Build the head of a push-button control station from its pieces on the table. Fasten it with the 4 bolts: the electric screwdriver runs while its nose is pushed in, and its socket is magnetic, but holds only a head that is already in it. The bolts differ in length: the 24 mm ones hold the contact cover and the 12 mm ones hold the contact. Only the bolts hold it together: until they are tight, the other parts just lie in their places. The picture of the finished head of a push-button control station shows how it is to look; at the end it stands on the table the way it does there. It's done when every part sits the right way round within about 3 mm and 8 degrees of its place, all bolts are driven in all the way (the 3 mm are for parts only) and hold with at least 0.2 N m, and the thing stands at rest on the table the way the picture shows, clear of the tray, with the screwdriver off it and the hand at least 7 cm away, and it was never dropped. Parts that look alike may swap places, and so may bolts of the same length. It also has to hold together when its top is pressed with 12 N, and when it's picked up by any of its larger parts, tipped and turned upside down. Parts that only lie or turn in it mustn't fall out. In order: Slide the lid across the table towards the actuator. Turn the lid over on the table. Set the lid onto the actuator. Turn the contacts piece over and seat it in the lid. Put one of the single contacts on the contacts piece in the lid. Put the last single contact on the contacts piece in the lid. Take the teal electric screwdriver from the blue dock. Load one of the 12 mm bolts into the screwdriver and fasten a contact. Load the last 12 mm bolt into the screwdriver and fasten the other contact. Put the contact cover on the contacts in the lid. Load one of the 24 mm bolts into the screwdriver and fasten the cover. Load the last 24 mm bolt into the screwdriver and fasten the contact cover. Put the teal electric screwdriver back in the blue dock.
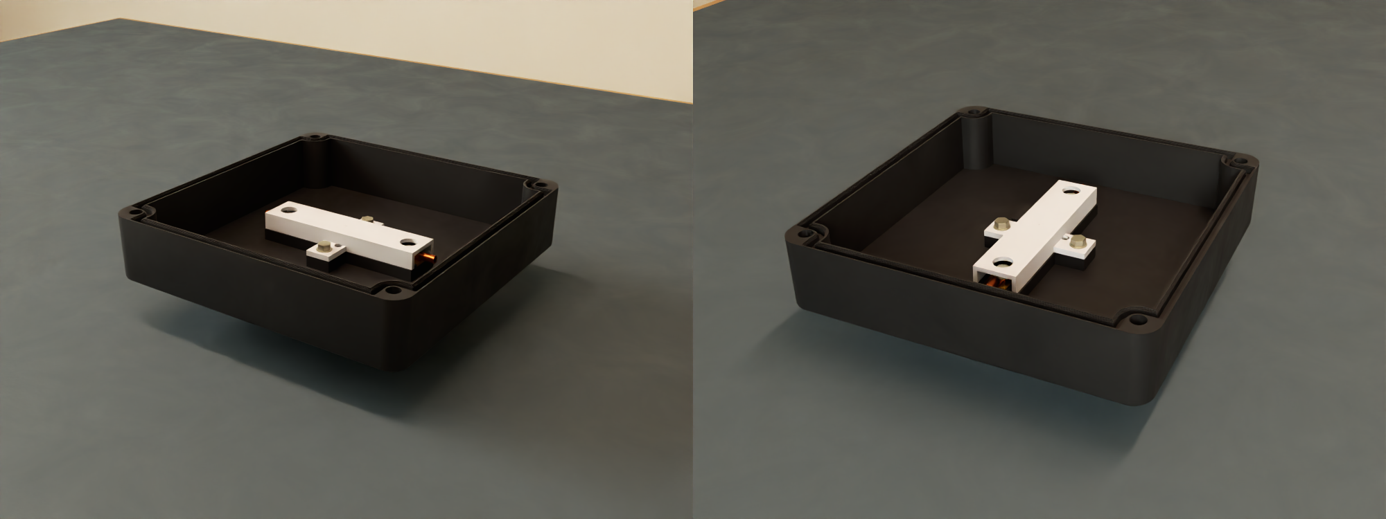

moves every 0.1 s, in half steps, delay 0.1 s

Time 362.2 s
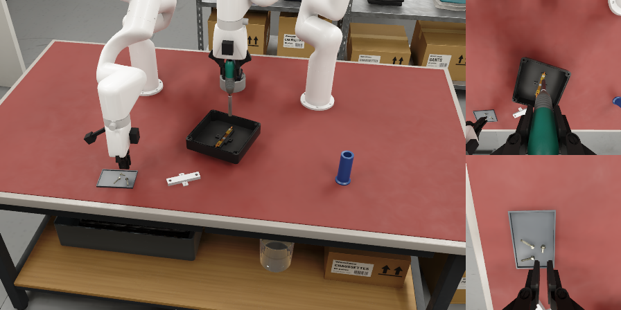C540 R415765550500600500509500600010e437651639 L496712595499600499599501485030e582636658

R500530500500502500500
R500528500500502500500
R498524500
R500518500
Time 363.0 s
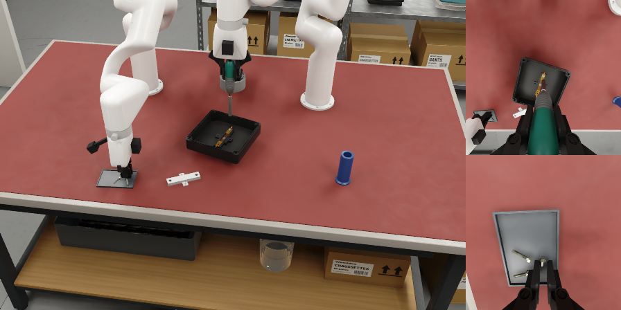C540 R416774550500600500510500599010e439655635 L496712595499600499599501485030e582636658

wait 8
R500504500500500500495
R500504500500500500495
R500504500500500500495
R500504500500500500495
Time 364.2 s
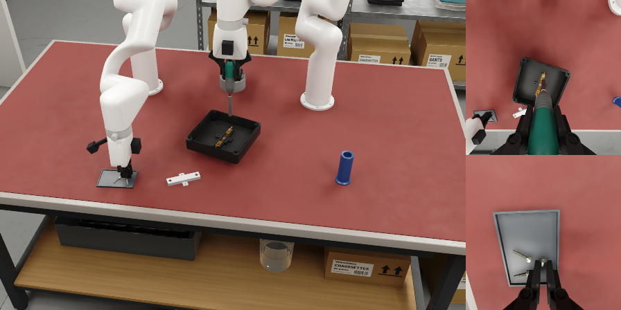C540 R416774549500600500510500599005e439655635 L496712595499600499599501485030e582636658

R500504502500500500494
R500498502
hold
hold
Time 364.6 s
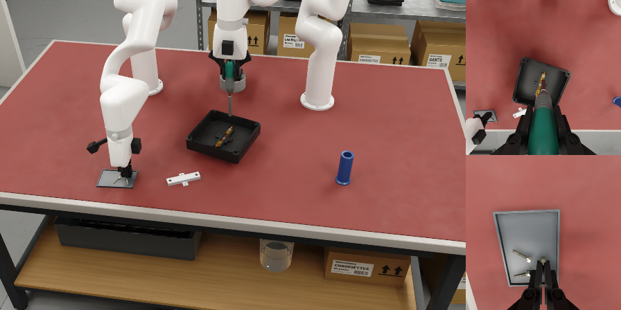C540 R416774550500600500510500599003e439655635 L496712595499600499599501485030e582636658

R498504500
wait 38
R500498500
R500492500
R502480502500496498500
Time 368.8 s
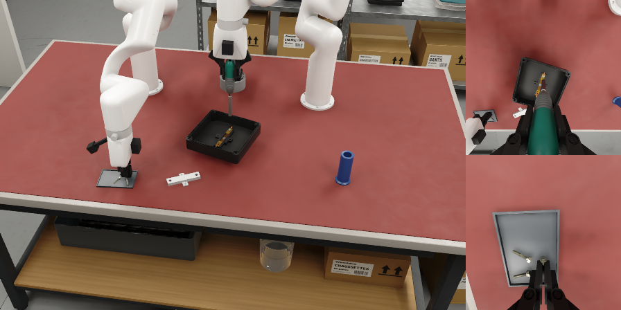C540 R415774550500600500510500599003e439655635 L496712595499600499599501485030e582636658

R502470504500490496500
R507466507501476490500
R511466513501460484500
R516470519500444478500e467478517
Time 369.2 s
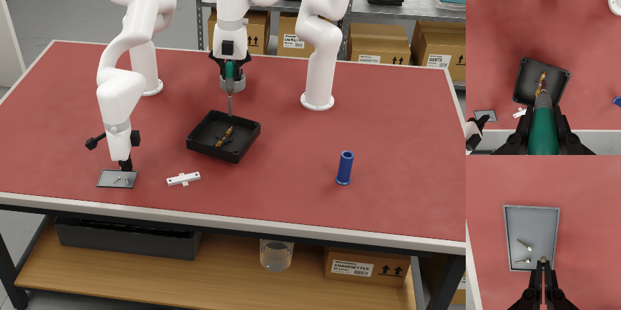C540 R417767551505600501497499600003e436652638 L496712595499600499599501485030e582636658

R520478524498432474500
R523484528495424468500
R523486530491418463500
R525488532484414459500
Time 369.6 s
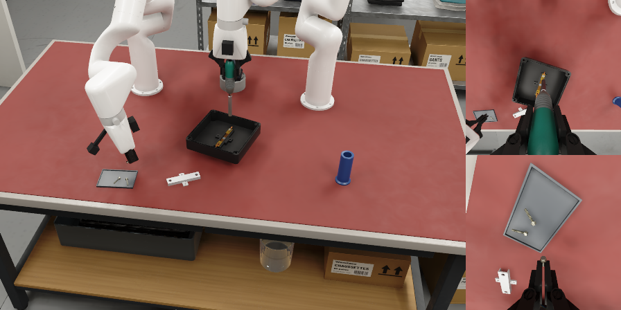C540 R421763556524597505448508585003e428648641 L496712595499600499599501485030e582636658

R527488532478414460500
R523488530474418458500 L496496498
R523486530470420455500 L488494497
R523488532466424455500 L478490496
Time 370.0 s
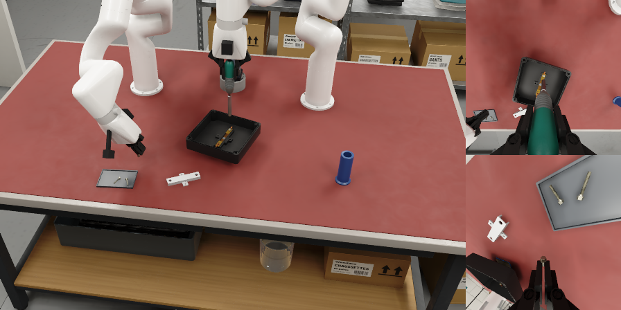C540 R426760563547588512415540535003e421646641 L496711595499600499599501485030e582636658

R523488532460426454500 L465484495
R525488532455430450500 L449478491
R523488530453434450500e484510483 L433472488
R525486532447436449500 L420468487
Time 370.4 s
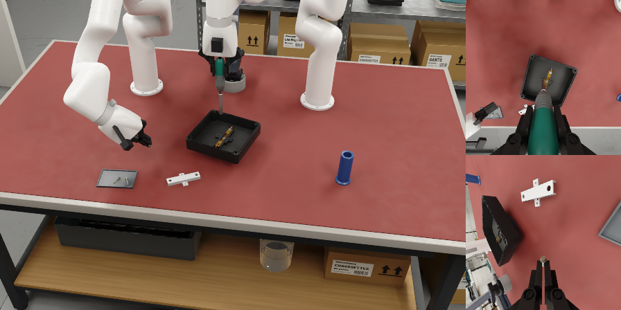C540 R431757570567573517432569474003e415647640 L487708593499600499599501485030e577636654

R523486530443440447500 L418466487
R521488530441448447500 L424466487
R523488532439452447500 L424466485500500500500
R521488530437458448500 L422470487
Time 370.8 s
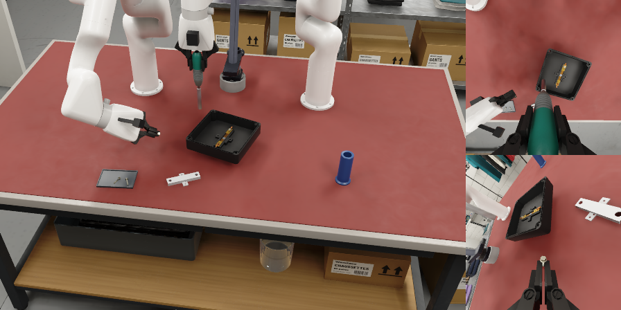C540 R436754576582552522481562424003e411649637 L470701590500600500599500485030e564638645

R521488528439464449500 L429476489
R524488526441470453500 L435484490
R528488525448476459500 L447498491
R532492525459482468500 L463512493
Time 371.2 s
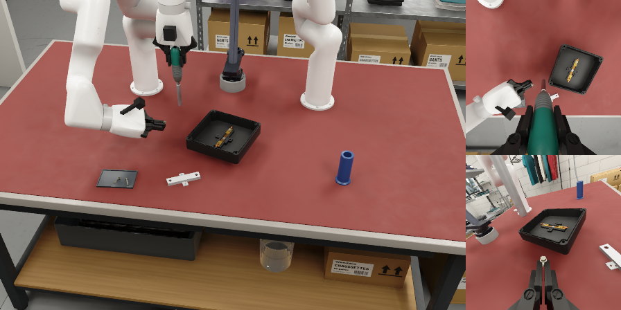C540 R441752582591534525516527405003e407652633 L457697588500600500599500485030e551643637

R530494519472488477500 L478516496
R523496512485494487500 L490514497
R517498506493498495500 L498514498
R511500505 L500510500502500500500
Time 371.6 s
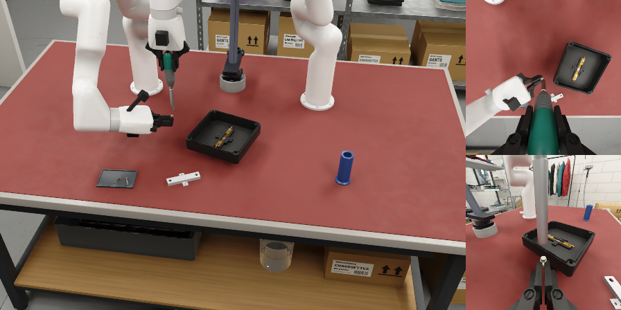C540 R447750586593523527528501404003e405653632 L451700587500600500599500485030e546646635

hold
hold
hold
hold
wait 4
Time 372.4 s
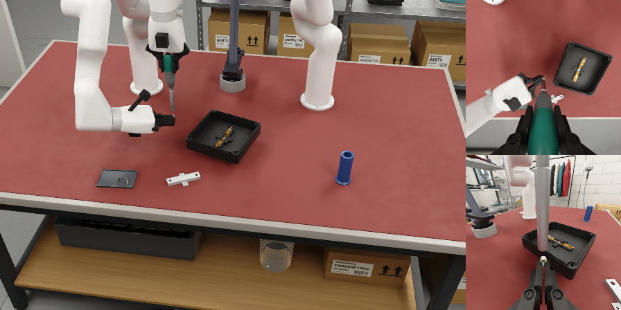C540 R448750586593523527528500404003e406653632 L451701587500600500599500485030e546646634

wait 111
L500502500
L500506498
L500512498
L500516500
L500516500
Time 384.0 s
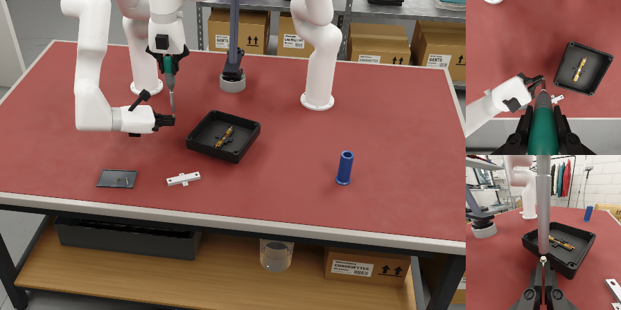C540 R448750586593523527528500404003e406653632 L451703587500600500599500485030e546646634

L500510500
L500506500
hold
L500502500
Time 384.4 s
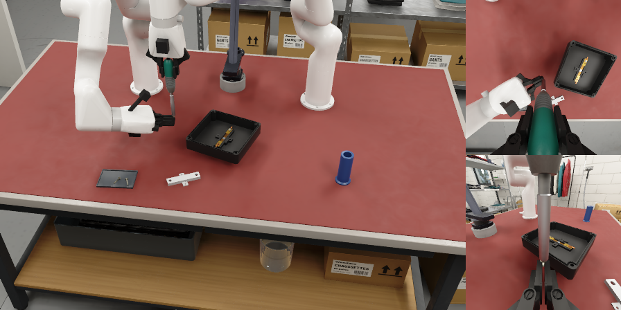C540 R448750586593523527528500404003e406653632 L451706587500600500599500485030e546646634

hold
L500502500
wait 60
L502502502500508500500
L502500504500516500500
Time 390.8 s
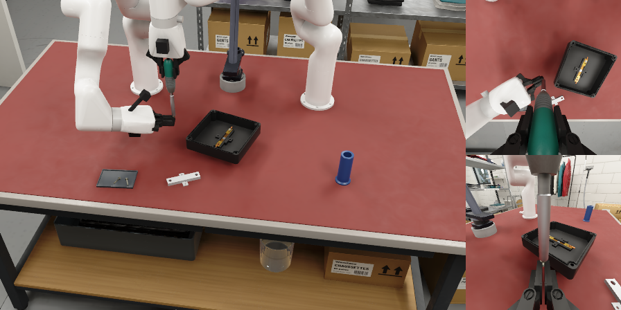C540 R448750586593523527528500404003e406653632 L451706587500600500599500485030e546646634

R500498500 L502500502500502500500
L500500500500484500500
R500498498 L498500500500494500500
L496500498500514500500
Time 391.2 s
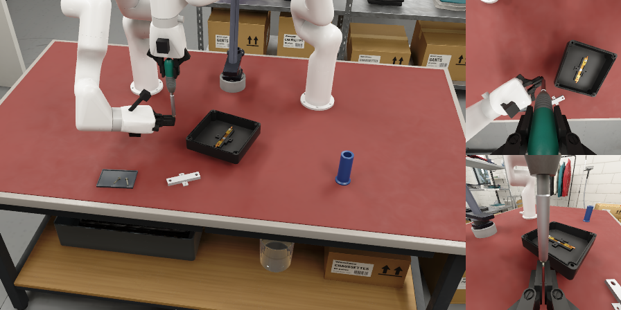C540 R448750586593523527528500404003e406653632 L451706587499600500599501485030e547646635

L496502498500506500500
L498502500500482500500
L500500500500458502500
L500500500500442502500
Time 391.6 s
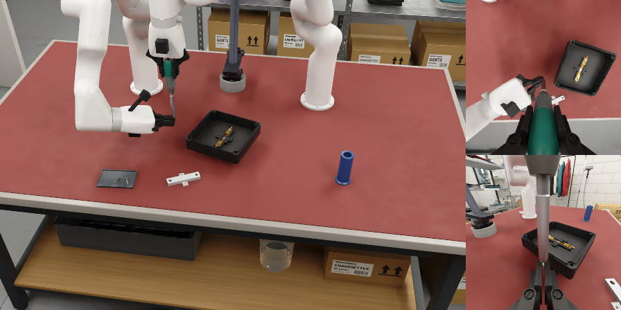C540 R448750586593523527528500404003e406653632 L451706587500600500599500486030e546646634

L502500500500432502500
L500498502500430502500
L498498502500426500500
L498498500502424500500
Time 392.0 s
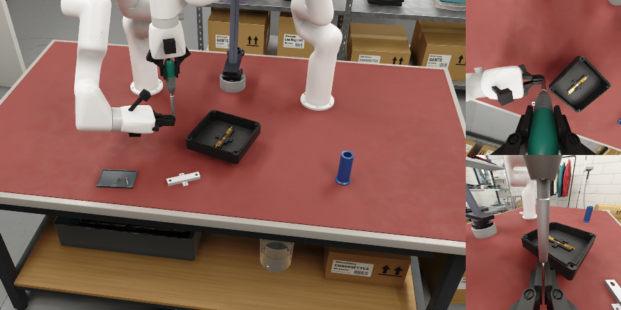C540 R448750586593523528528500404003e406653632 L451706587500600500594500533030e546646635

L500498500502426502500
L500498500500430502500
L498498502500454500500
L498498502500484500500
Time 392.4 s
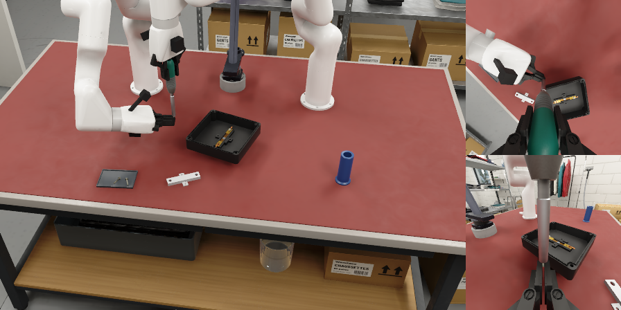C540 R448750586593523528528500404002e406653632 L451706587500600500563500578030e546646636

hold
R500500500
L500498500502500502500
hold
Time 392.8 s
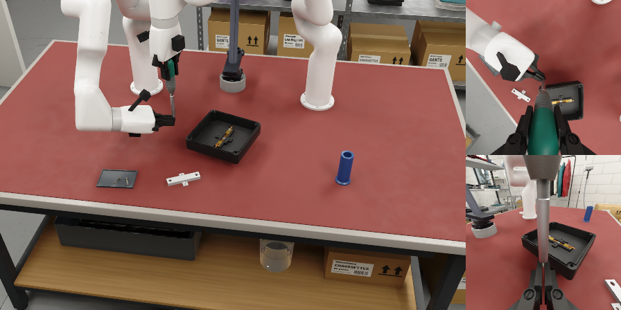C540 R448750586593523528528500404003e406653632 L451706587500600499557501582030e545646636

hold
hold
hold
hold
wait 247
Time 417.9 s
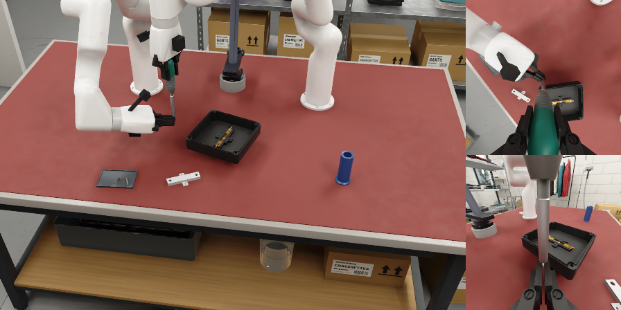C540 R448750586593523527528500404003e406653632 L451706587500600500557500582030e546646636

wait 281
R500500500500500500514
R500500500500500500506
hold
hold
hold
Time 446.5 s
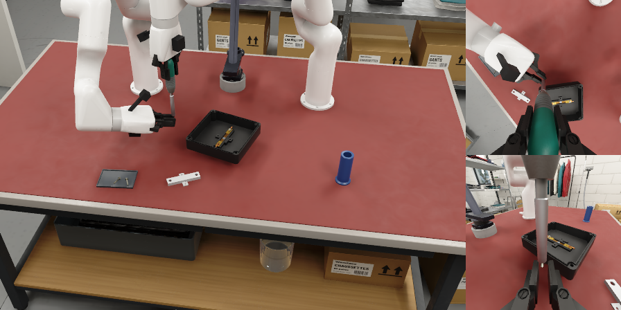C540 R448750586593523527528500404014e406653632 L451706587499600500557500582030e546646636

R496500498
R486500495
R467502489
R453502486 L502498500500498500500
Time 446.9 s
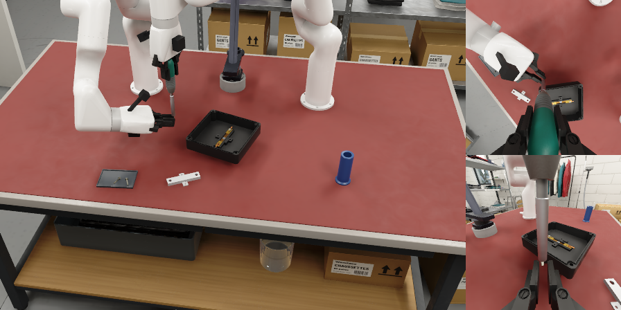C540 R447750586593523528528500404012e405653632 L451706587499600500557500582030e546646636

R455500488 L504494500500494500500
R467500491 L508492497500484500500
R481500494 L517494492500470500500
R496500498 L531500489500452500500
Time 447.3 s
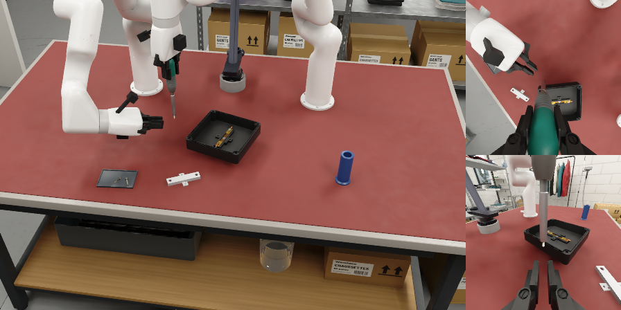C540 R438750583593523527528500404012e402655630 L452705587499600500552500586030e546645636

L545500486500432500500
L551502483500418500500
L554506481500410500500
L558510481500404498500
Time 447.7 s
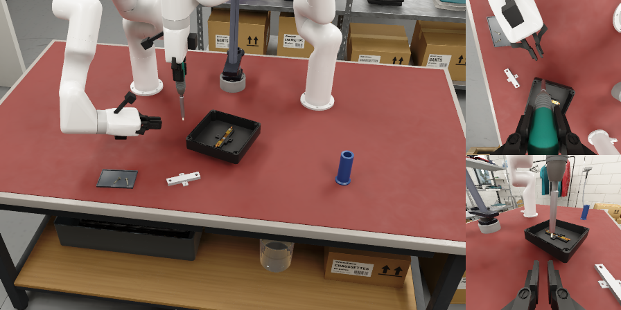C540 R438750583593523527528500404012e402655630 L460706584499600500508500600030e552642639

L558508479500406500500
L558510481502406500500
L556508481502410500500
L553510483500412498500
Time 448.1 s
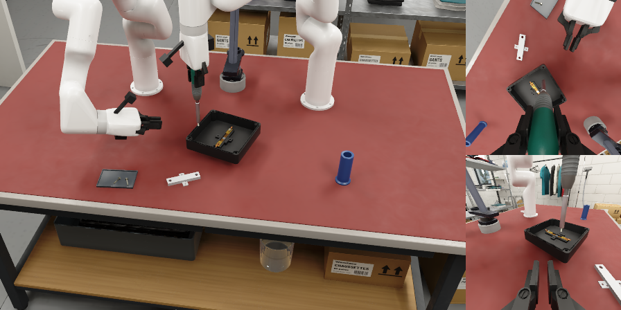C540 R438750583593523527528500404012e402655630 L473708580500600500441500581030e559640642

L547514486500422498500
L543524488500430498500
L533532487500444500500
L520538494500464500500
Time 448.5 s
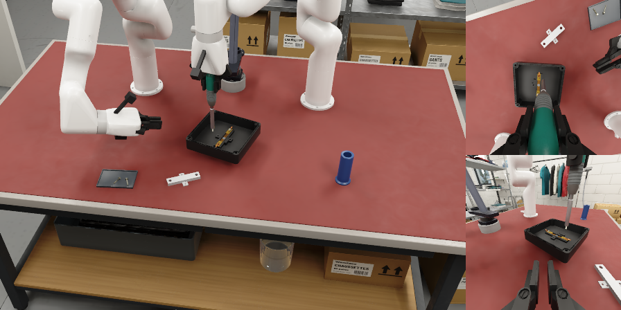C540 R438750583593523527528500404012e402655630 L482711577501600500407500538030e565638644

L512540497500482500500
L504532498500492500500
L500524500500498500500
L500514502
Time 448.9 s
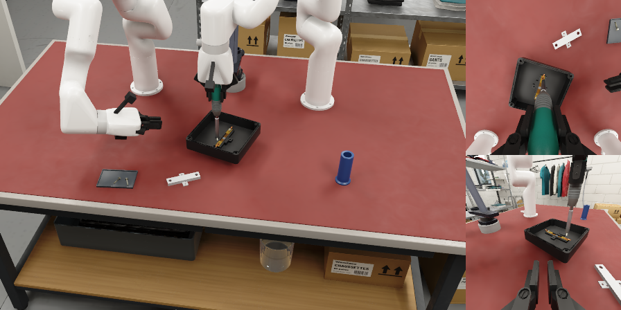C540 R438750583593523527528500404012e402655630 L486720575500600500401500515030e565638644

L500504500
hold
hold
hold
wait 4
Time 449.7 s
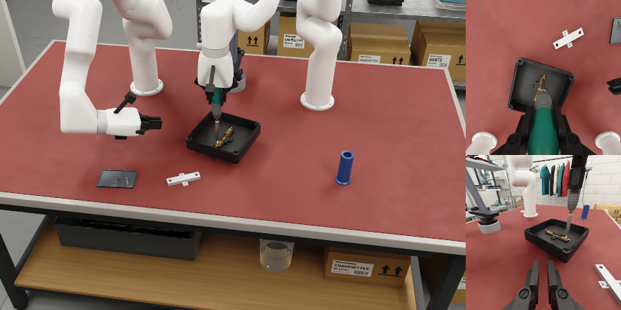C540 R438750583593523527528500404012e402655630 L486722575500600500401500515030e565638643

hold
hold
hold
hold
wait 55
